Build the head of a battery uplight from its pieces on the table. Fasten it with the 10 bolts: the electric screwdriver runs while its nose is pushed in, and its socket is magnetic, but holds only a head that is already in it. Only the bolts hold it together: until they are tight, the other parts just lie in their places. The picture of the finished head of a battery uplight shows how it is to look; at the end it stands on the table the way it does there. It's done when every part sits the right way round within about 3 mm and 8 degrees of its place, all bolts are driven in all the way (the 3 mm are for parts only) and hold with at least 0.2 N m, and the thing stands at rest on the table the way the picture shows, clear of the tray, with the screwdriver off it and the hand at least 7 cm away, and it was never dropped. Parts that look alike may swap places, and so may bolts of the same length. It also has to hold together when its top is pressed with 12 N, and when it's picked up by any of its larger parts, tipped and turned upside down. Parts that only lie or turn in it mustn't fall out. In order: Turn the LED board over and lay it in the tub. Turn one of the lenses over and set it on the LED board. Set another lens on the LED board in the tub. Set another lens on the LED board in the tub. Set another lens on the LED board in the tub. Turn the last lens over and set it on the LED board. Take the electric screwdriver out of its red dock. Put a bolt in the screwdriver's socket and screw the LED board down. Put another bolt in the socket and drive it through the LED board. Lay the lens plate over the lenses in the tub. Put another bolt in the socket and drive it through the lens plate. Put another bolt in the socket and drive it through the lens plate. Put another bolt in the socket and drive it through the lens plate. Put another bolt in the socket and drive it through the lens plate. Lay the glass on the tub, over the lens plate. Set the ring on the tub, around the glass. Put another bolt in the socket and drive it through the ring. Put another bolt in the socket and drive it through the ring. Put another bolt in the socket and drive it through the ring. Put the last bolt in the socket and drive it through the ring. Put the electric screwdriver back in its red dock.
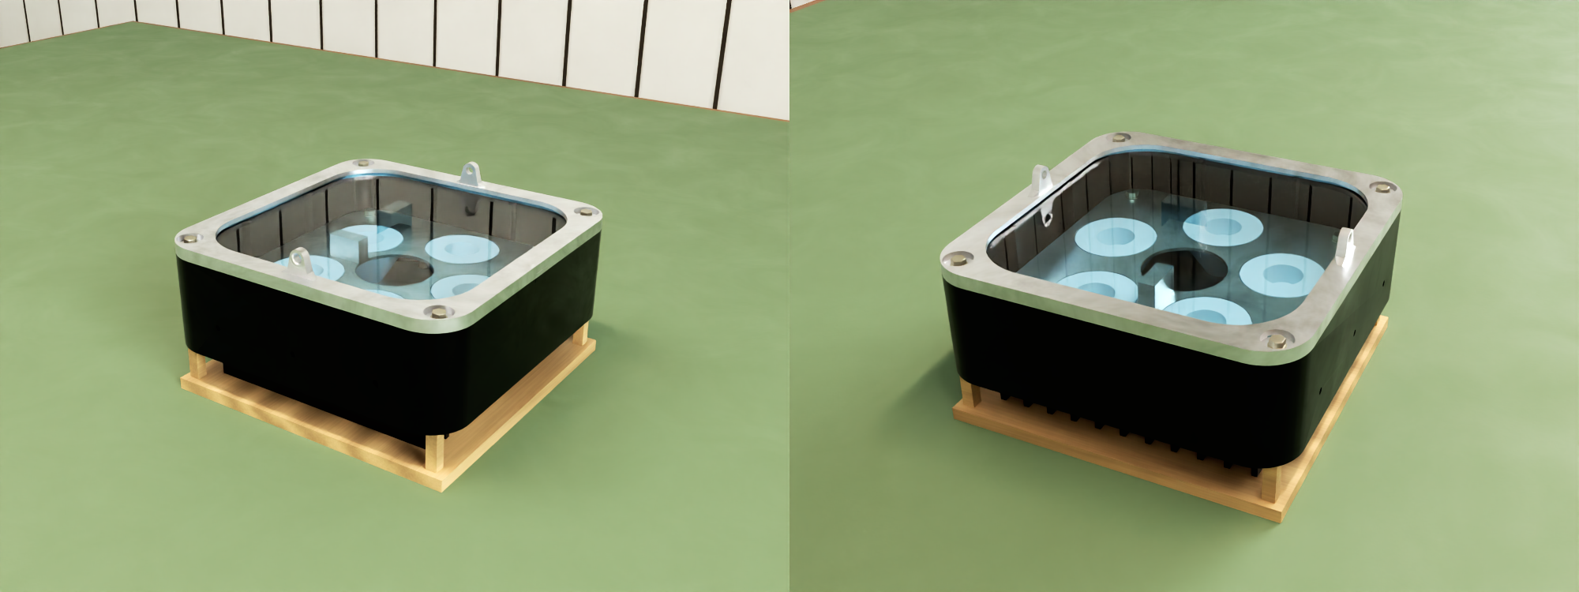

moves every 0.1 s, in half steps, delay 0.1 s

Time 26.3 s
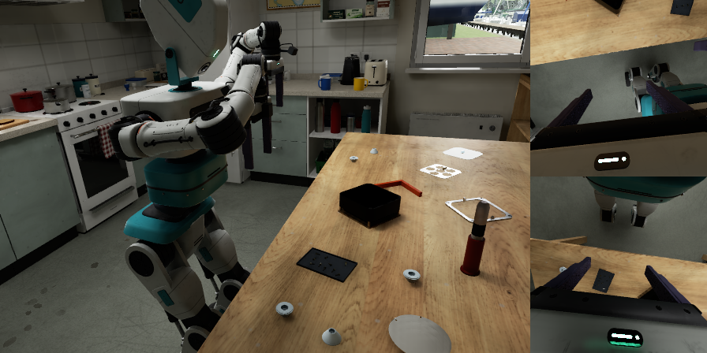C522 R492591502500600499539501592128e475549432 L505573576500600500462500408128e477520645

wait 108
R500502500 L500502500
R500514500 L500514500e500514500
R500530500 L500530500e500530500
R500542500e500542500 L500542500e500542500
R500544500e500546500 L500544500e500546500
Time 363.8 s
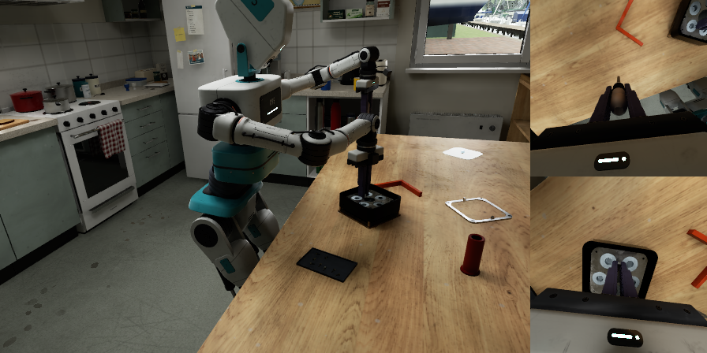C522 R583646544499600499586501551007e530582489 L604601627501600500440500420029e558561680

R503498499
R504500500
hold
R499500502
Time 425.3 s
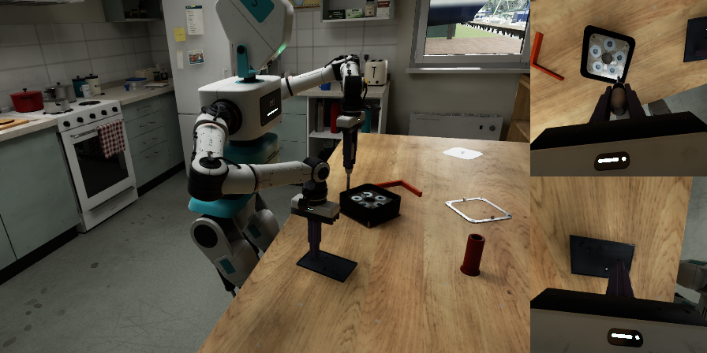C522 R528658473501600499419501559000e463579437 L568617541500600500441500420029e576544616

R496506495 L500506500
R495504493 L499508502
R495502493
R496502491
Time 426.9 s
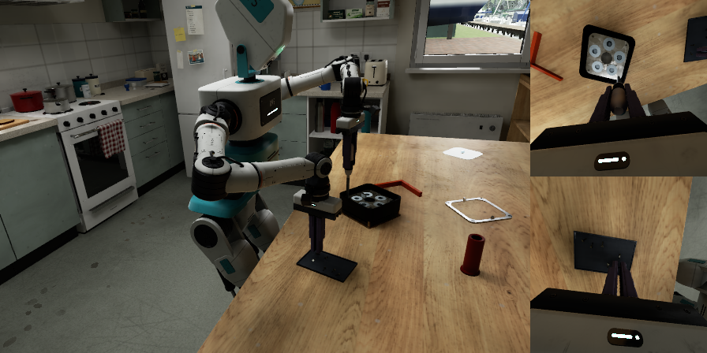C522 R530654474501600499419501559006e465579438 L568618541500600499441499420029e577544616

hold
hold
hold
hold
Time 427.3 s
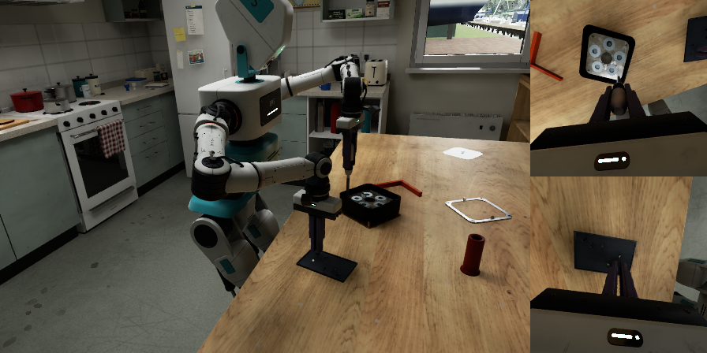C522 R530654474501600499419501559006e465579438 L568618541500600499441499420029e577544616

hold
hold
hold
hold
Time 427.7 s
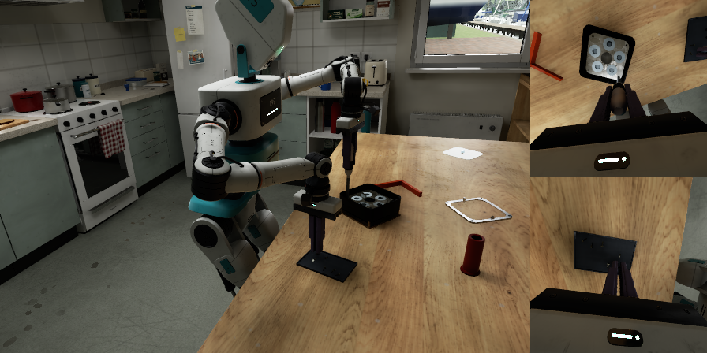C522 R530654474501600499419501559006e465579438 L568618541500600499441499420029e577544616

hold
hold
hold
hold
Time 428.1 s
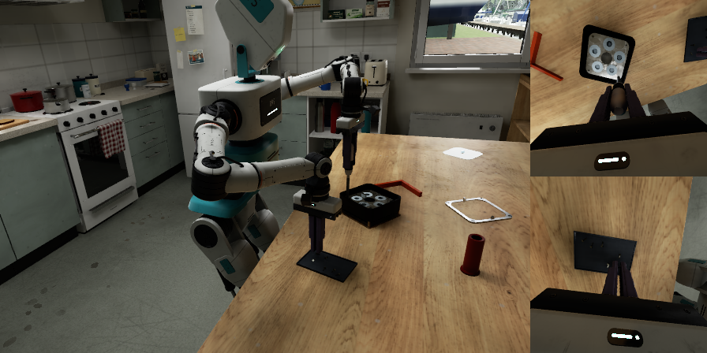C522 R530654474501600499419501559006e465579438 L568618541500600499441499420029e577544616

hold
hold
hold
hold
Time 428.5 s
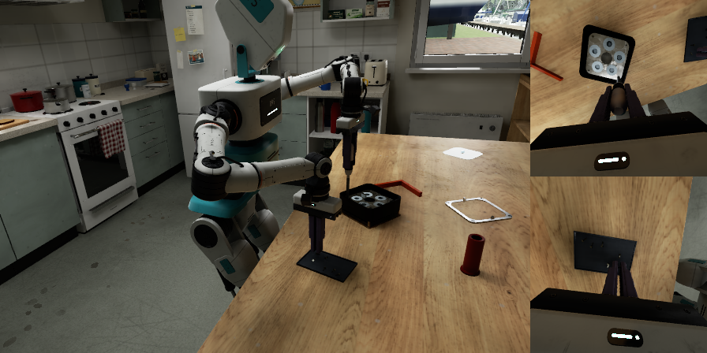C522 R530654474501600499419501559006e465579438 L568618541500600499441499420029e577544616

hold
hold
hold
hold
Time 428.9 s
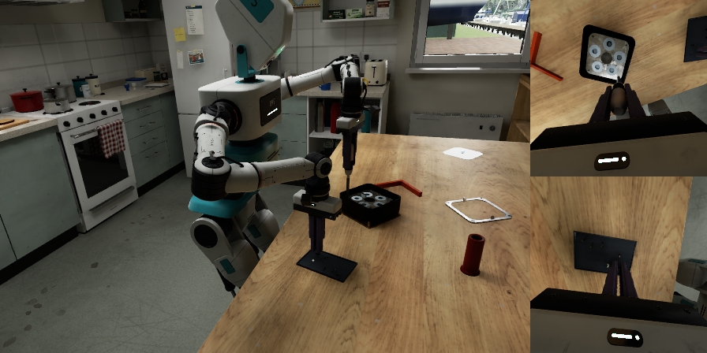C522 R530654474501600499419501559006e465579438 L568618541500600499441499420029e577544616

hold
hold
hold
hold
hold
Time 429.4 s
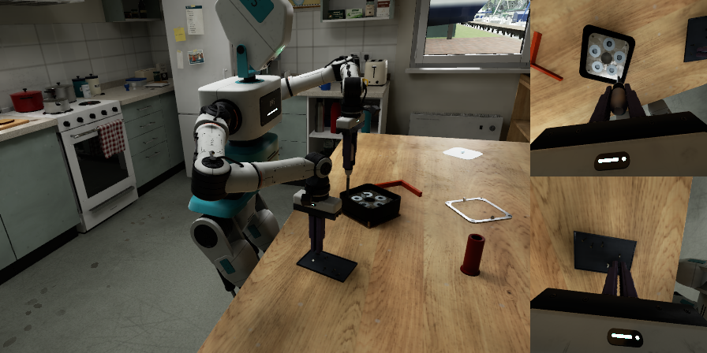C522 R530654474501600499419501559006e465579438 L568618541500600499441499420029e577544616

hold
hold
hold
hold
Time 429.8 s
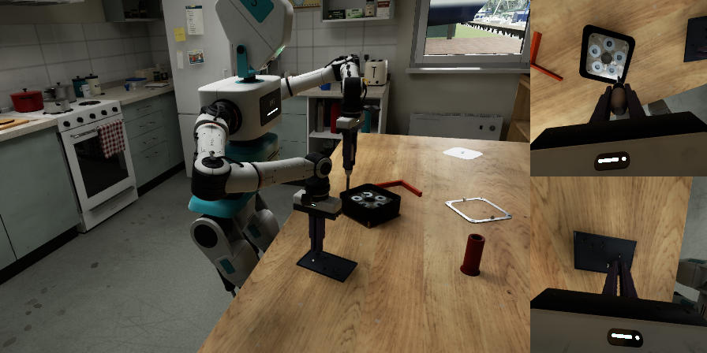C522 R530654474501600499419501559006e465579438 L568618541500600499441499420029e577544616

hold
R501502498
R499508497500502500500
R496516495 L500508500
R494522494500504500500
R496524495
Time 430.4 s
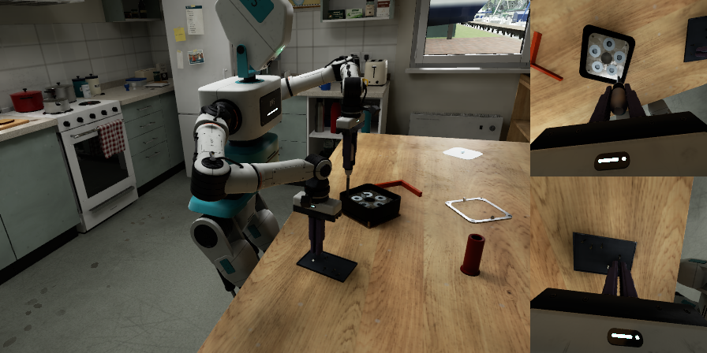C522 R529657474501600499420501560006e464580438 L568618541500600500441499420029e577544616

R498520495500502500500 L502508501
R501514498
R500508500 L501508503
R500504500
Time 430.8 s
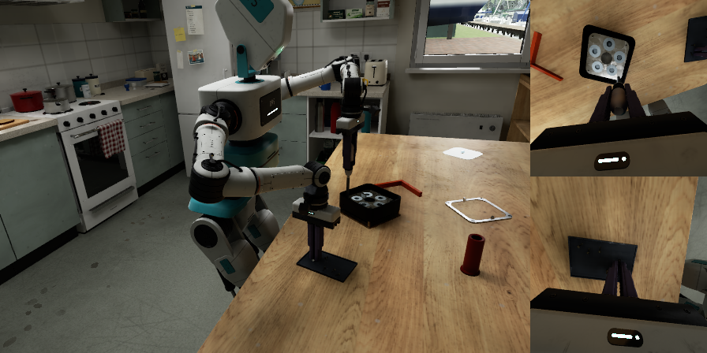C522 R529660473501600499421501561006e464581438 L568618541500600499441499420029e577545616

L501510503
hold
hold
hold
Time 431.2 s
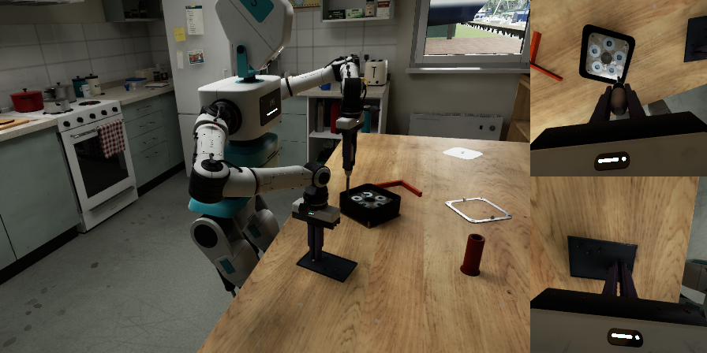C522 R529660473501600499421502561006e464581438 L568618541500600499441499420029e577545617

hold
hold
hold
hold
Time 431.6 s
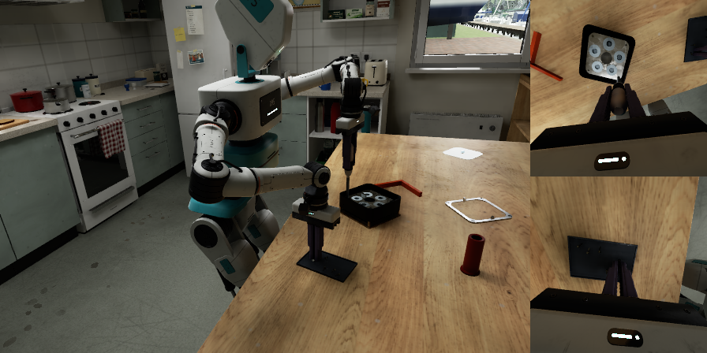C522 R529660473501600499421502561006e464581438 L568618541500600499441499420029e577545617

hold
hold
hold
hold
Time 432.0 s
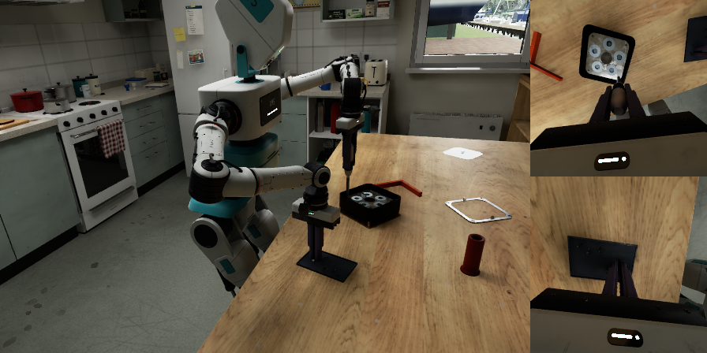C522 R529660473501600499421502561006e464581438 L568618541500600499441499420029e577545617

hold
L502508501
L502502501
L500498500
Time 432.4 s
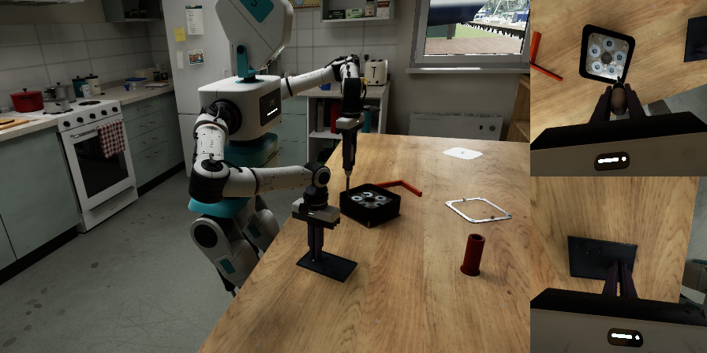C522 R529660473501600499421502561006e464581438 L568618541500600499441499420029e577545616

L500498500
hold
L502502501
L502506501
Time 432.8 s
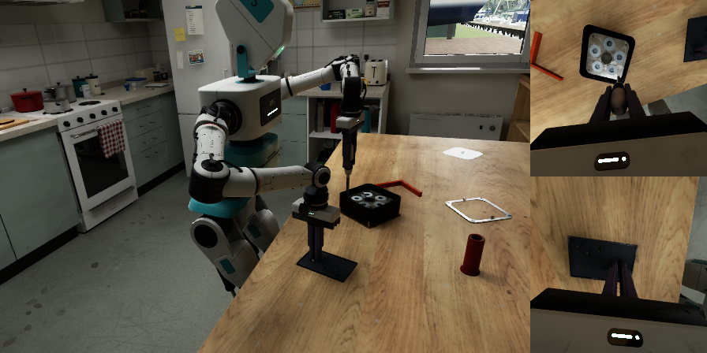C522 R529660473501600499421501561006e464581438 L568617541500600499441499420029e577544616

L503508499
L503508499
L502508501
L500508500
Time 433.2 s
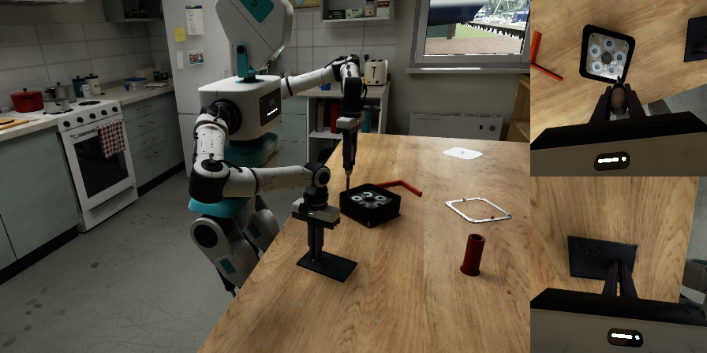C522 R529660473501600499421501561006e464581438 L568618541499600500441499420029e577545616

hold
L503508499
L502508501
L500508504
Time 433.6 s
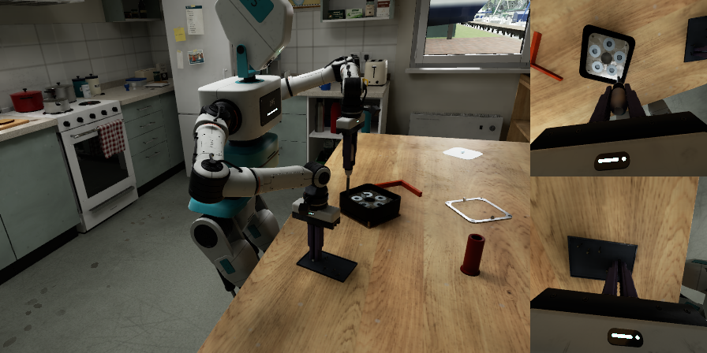C522 R529660473501600499421502561006e464581438 L568618541499600499441499420029e577545616

hold
L503508504
L504510502
L502510501
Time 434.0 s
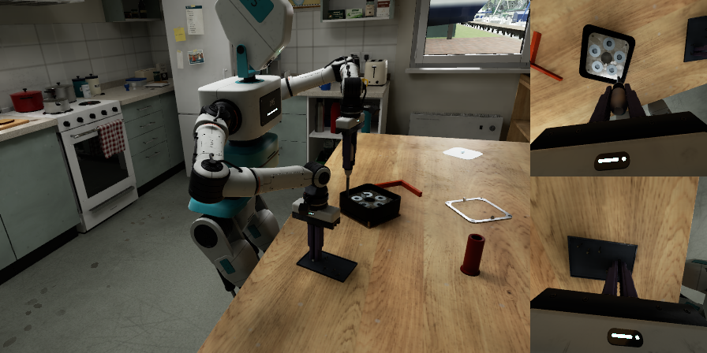C522 R529660473501600499421502561006e464581438 L568618541499600499441499420029e577545617

hold
hold
hold
hold
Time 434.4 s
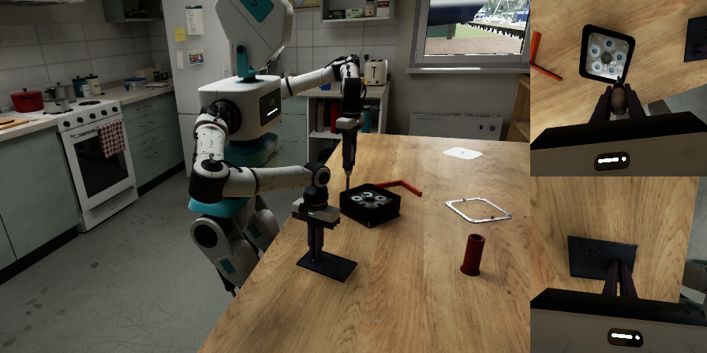C522 R529660473501600499421502561006e464581438 L568618541500600499441499420029e577545617

hold
hold
hold
hold
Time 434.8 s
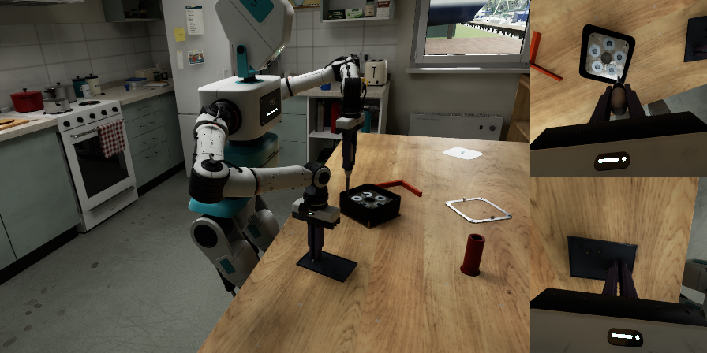C522 R529660473501600499421502561006e464581438 L568618541500600499441499420029e577545617

hold
hold
hold
hold
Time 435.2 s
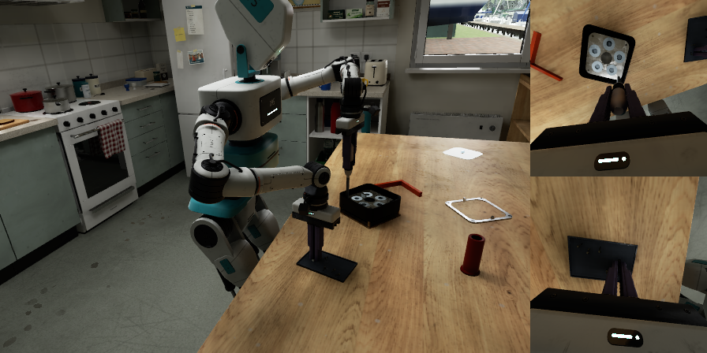C522 R529660473501600499421502561006e464581438 L568618541500600499441499420029e577545617

hold
hold
L502504501
L502498501
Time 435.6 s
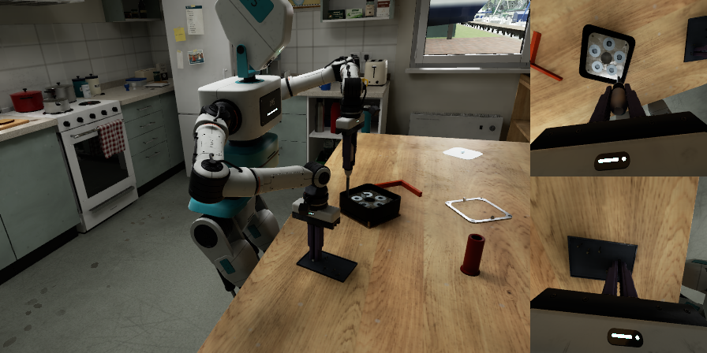C522 R529660473501600499421502561006e464581438 L568618541500600499441499420029e577545617

L503498499
L503500499
L500502500
L500506500
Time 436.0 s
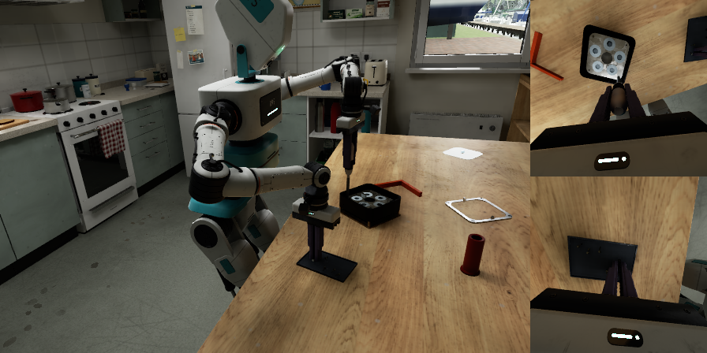C522 R529660473501600499421501561006e464581438 L568617541500600500441499420029e577545616

L500508500
L502510501
L500508500
L499508497
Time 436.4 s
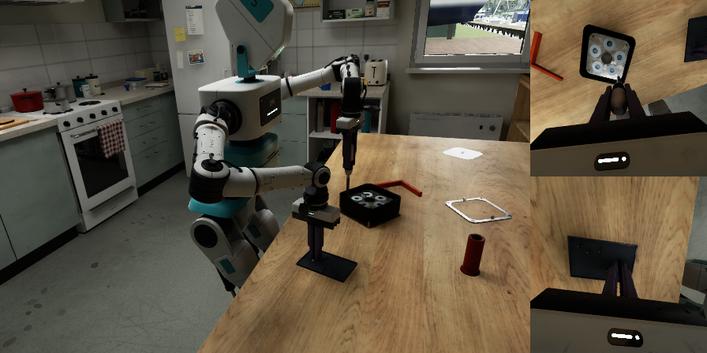C522 R529660473501600499421501561006e464581438 L568618541500600499441499420029e577545616

L501508498
L503508499
L504508502
L500508504
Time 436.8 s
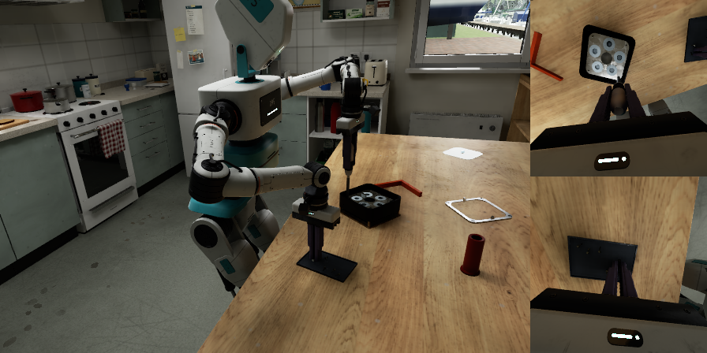C522 R529660473501600499421502561006e464581438 L568618541500600500441499420029e577545616

L502508505
L504508502
L504510502
hold
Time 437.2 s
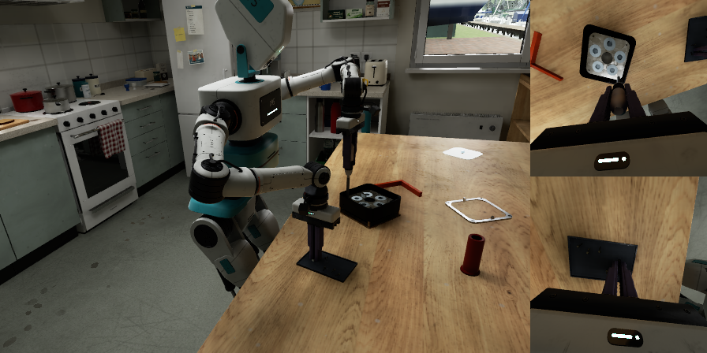C522 R529660473501600499421502561006e464581438 L568618542499600499441499420029e577545617

L500510500
hold
hold
hold
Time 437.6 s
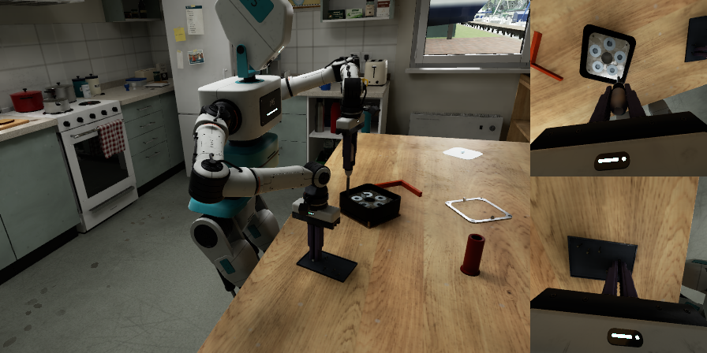C522 R529660473501600499421502561006e464581438 L568618541500600499441499420029e577545617

hold
hold
hold
hold
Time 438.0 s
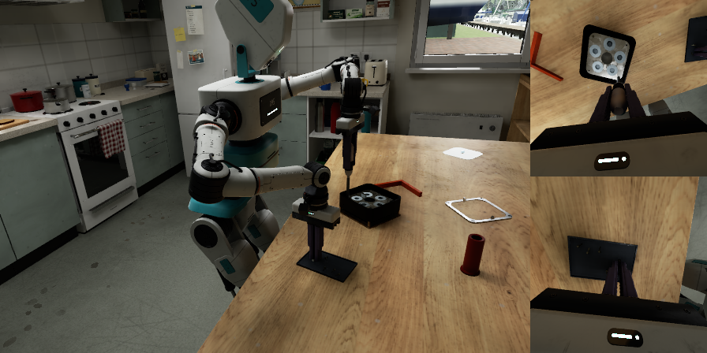C522 R529660473501600499421502561006e464581438 L568618542500600499441499420029e577545617

hold
hold
hold
hold
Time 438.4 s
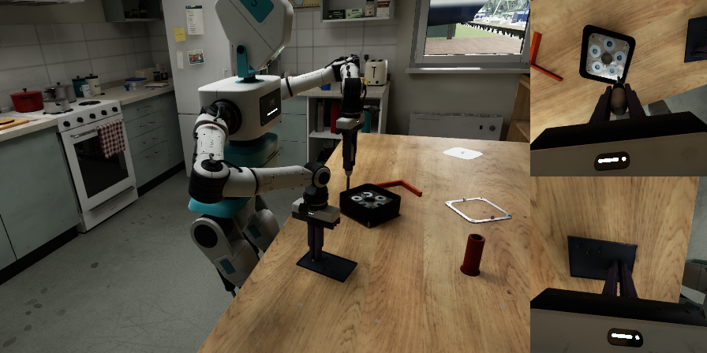C522 R529660473501600499421502561006e464581438 L568618541500600499441499420029e577545617

hold
hold
L502508501
L502506501
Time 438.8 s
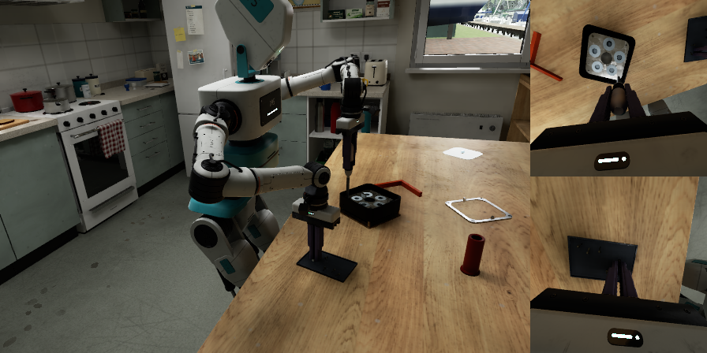C522 R529660473501600499421502561006e464581438 L568618541499600499441499420029e577545617

L504502502
L504496502
L504492502
L504486497
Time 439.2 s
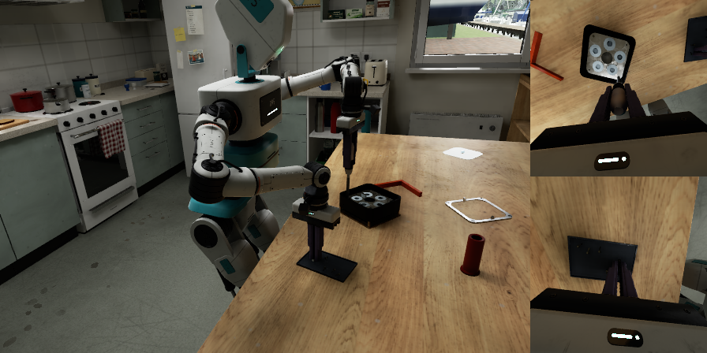C522 R529660473501600499421501561006e464581438 L568617542499600499441499420029e577545617

L504480497
L505482498
L505486496
L505490496
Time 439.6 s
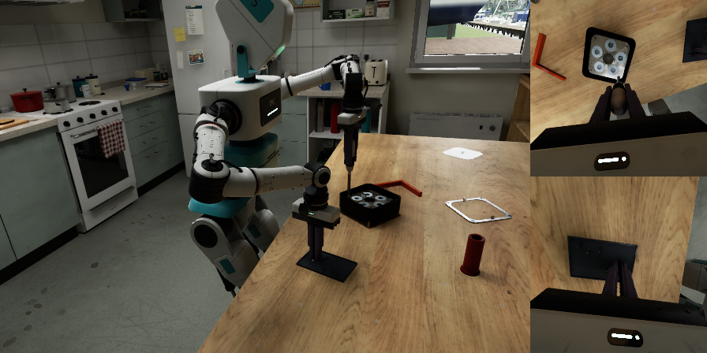C522 R529660473501600499421501561006e464581438 L569614541500600500441500420029e576543616

hold
hold
L500498500
Le498492499
hold
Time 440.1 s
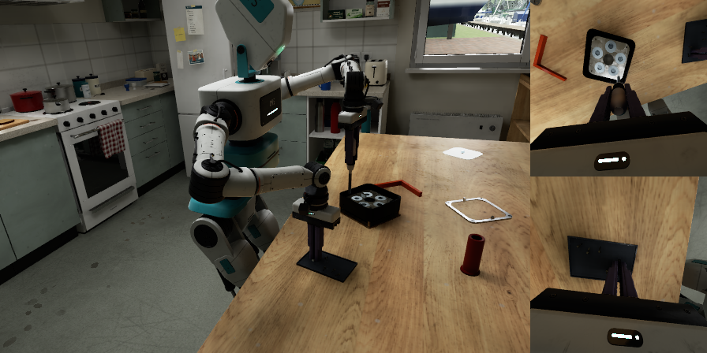C522 R529660473501600499421501561006e464580438 L570613541500600500441500420029e576543616

hold
hold
hold
hold
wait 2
